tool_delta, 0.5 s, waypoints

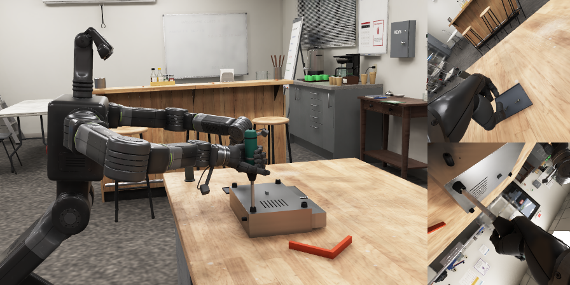R 157 324 1311, 94 9 -34, 32 20 93, 0, tips 37 64 103, 19 34 73, 5 33 73, -9 28 70, -20 27 70. L 79 465 1797, 0 100 0, 23 0 -97, 4, tips 17 -33 106, 18 -61 108, 6 -44 74, -10 -40 66, -21 -39 60. Base. Camera 1303, -1 19 98, 100 4 0

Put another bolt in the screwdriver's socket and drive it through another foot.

R501500500500501500500t497511493i501510479m500512480r498514478l498514478 L500500500500500500501t500500500i500500500m500500500r500501499l500500499 B500500500
